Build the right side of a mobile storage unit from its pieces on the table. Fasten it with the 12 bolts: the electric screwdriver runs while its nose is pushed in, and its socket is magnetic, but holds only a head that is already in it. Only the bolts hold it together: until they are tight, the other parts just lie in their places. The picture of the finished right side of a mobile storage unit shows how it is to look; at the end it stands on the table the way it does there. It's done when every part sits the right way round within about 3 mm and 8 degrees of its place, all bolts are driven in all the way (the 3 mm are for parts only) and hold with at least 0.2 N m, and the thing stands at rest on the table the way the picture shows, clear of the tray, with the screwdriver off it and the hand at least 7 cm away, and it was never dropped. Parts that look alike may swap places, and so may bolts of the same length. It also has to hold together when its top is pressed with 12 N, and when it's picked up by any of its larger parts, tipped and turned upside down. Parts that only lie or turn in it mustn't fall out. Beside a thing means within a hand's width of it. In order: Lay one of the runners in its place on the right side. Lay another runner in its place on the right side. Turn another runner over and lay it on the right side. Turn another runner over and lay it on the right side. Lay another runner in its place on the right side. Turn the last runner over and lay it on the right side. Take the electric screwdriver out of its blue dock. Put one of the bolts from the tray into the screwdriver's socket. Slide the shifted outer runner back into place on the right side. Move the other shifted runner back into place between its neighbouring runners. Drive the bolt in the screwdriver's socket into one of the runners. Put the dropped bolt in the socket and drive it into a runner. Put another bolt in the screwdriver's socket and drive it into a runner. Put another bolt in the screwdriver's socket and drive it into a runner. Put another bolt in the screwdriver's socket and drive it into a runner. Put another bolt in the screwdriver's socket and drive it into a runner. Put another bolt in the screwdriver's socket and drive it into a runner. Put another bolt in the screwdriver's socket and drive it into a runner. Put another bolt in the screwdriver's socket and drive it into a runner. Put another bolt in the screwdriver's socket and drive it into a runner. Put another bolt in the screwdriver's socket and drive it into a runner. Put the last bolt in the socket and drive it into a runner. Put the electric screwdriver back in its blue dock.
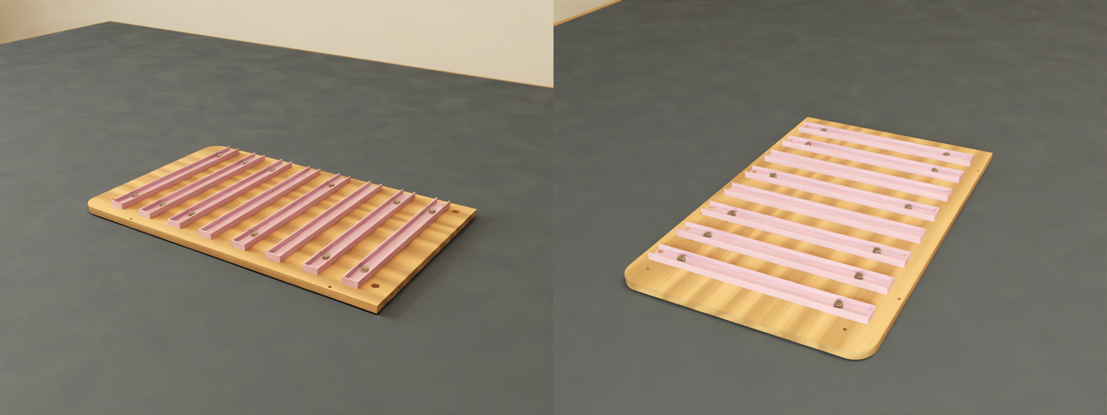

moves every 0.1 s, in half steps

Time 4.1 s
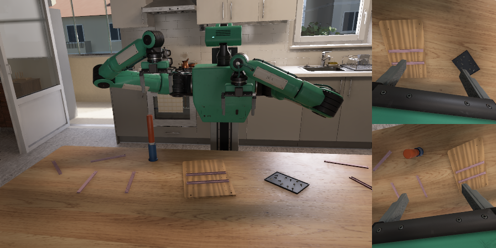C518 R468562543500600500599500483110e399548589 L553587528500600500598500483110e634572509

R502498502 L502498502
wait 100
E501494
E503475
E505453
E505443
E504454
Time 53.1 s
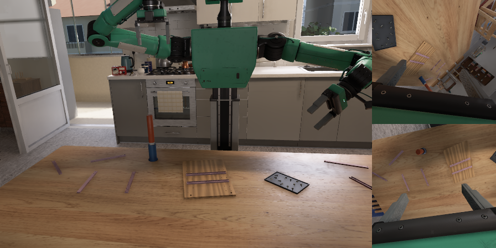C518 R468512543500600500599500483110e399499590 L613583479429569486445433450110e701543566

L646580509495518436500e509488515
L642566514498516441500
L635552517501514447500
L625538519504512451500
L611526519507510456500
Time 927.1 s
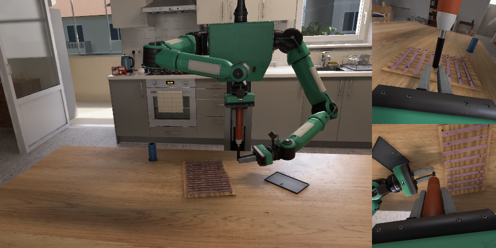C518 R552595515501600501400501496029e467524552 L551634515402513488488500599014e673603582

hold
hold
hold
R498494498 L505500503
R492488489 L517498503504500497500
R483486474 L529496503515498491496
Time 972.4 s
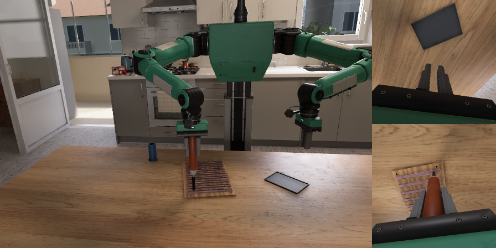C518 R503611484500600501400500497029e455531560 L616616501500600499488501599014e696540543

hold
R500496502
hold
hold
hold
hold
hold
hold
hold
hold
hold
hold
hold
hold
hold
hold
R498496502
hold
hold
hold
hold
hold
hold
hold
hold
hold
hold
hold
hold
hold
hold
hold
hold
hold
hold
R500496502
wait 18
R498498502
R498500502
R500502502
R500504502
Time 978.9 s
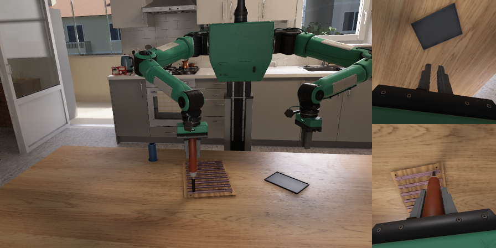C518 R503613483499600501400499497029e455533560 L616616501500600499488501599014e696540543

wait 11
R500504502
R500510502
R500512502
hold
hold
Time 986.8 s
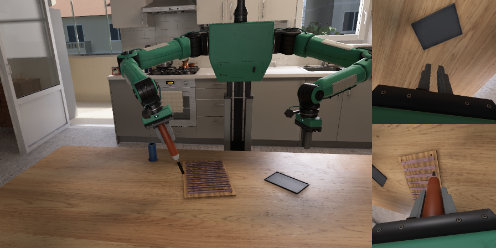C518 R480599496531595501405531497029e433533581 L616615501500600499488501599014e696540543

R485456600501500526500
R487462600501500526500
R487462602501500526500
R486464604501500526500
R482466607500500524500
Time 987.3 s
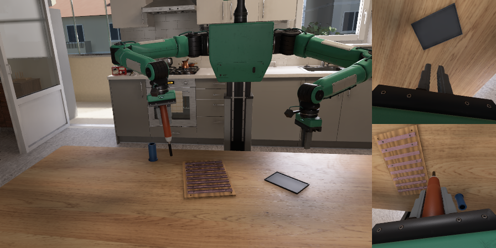C518 R476590522507600500400507497029e422523598 L616615501500600499488501599014e696540543

R474468608501500518500e470476570
R466466606502500510500
R455468603
R449470602
R447470601
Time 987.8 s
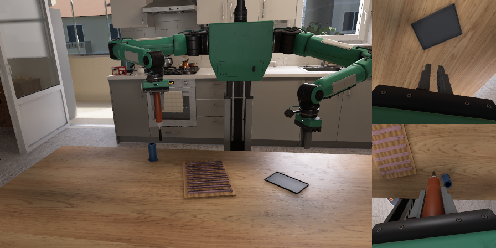C518 R466582549501600500400501497029e414519623 L615616501500600499488501599014e696540543

R446474599
R449490592
R456506583
R468514562
R483514540
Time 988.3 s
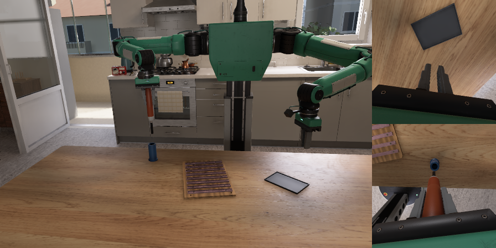C518 R454583569501600501400501497029e412518651 L615615501501600499488501599014e696540543

R493508517
R499502506500500502500
hold
R502496502
hold
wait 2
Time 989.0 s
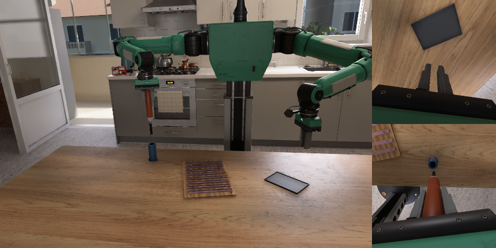C518 R454584570500600501400500497029e413518653 L615615501501600499488501599014e696540543

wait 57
R502498500
R503506491
R503520481
R502540477
R502558479
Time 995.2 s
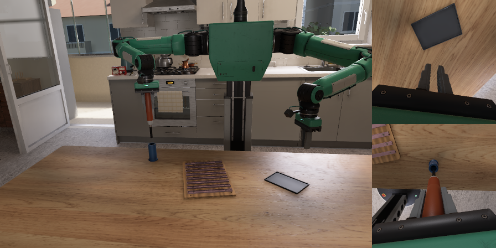C518 R454589567500600501400500496029e412519649 L616615501501600499488501599014e696540543

R500566488
R501566496
R500562502
R503556504
R503540504
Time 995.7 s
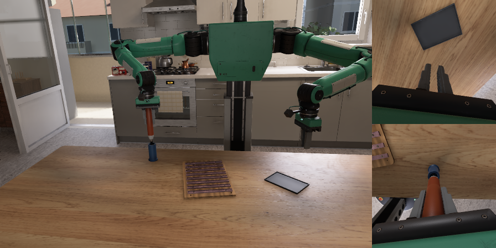C518 R454607565500600501400500496029e412522643 L615615501501600499488501599014e696540543

R503524504
R500514502
R501514504
R503516504
R502514502
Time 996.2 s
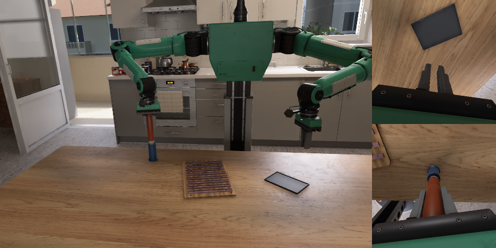C518 R454613565500600501400500496029e412523641 L615615501501600499488501599014e696540543

R502506502
hold
hold
hold
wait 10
R502498502500500500526
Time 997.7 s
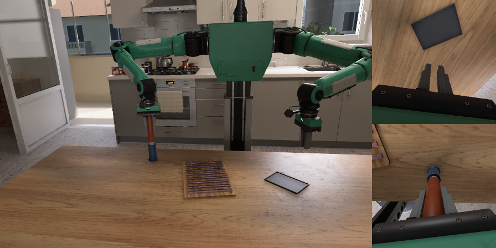C518 R454614565500600501400500496029e412523641 L615615501501600499488501599014e696540543

hold
hold
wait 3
R502496502
R502482502
R500464502
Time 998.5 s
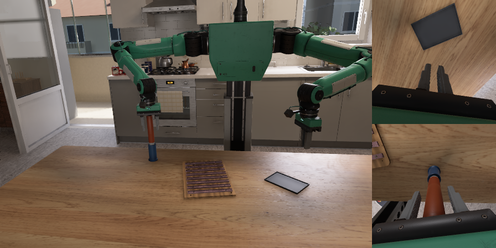C518 R454613565500600501400500496055e412523641 L616616501501600499488501599014e696540543

R500438502
R502418502
R504410501
R504412499
R502434500
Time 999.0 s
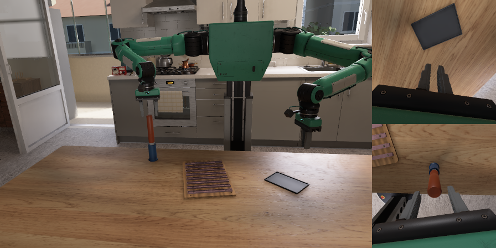C518 R454593565500600501400500497055e412520646 L616615501500600499488501599014e696540543

R500456502
R500478502
hold
hold
hold
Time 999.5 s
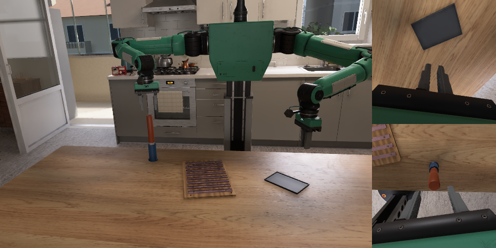C518 R454588565500600501400500497055e412519647 L616615501501600499488501599014e696540543

hold
hold
hold
R502498502
hold
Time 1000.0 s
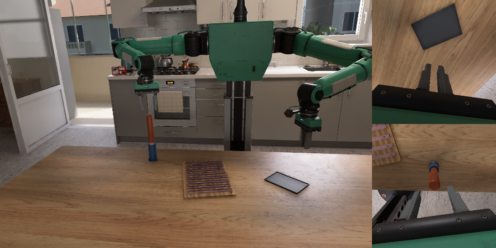C518 R454588565500600501400500497055e412519647 L615615501500600499488501599014e696540543

done
